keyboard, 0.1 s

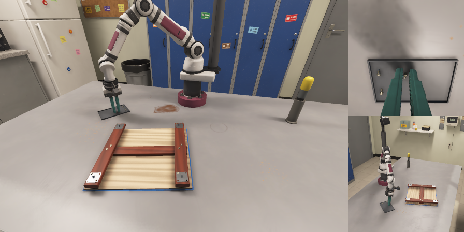R -311 413 742, -7 99 12, -89 0 -46, 10. Camera 434, -1 52 85, 100 2 0

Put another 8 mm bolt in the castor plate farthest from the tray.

> f1 s1
